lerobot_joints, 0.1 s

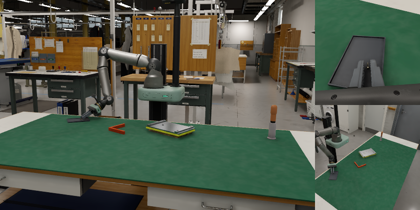R joints 85 71 24 124 -18 -64 150, 356 -427 17, 65 -60 -47, -68 -74 0, 11. Torso joints 574. Base. Camera 2299 567 532, -95 -23 -20, -23 97 1
{"j1.pos": 85.5, "j2.pos": 71.4, "j3.pos": 24.3, "j4.pos": 123.6, "j5.pos": -18.4, "j6.pos": -63.7, "j7.pos": 150.4, "grip.pos": 10, "t1.pos": 573.8, "forward.pos": 0.0, "left.pos": 0.0, "turn_left.pos": 0.0}

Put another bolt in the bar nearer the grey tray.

{"j1.pos": 85.5, "j2.pos": 71.4, "j3.pos": 24.3, "j4.pos": 123.6, "j5.pos": -18.4, "j6.pos": -63.7, "j7.pos": 150.4, "grip.pos": 0, "t1.pos": 573.7, "forward.pos": 0.0, "left.pos": 0.1, "turn_left.pos": 0.0}
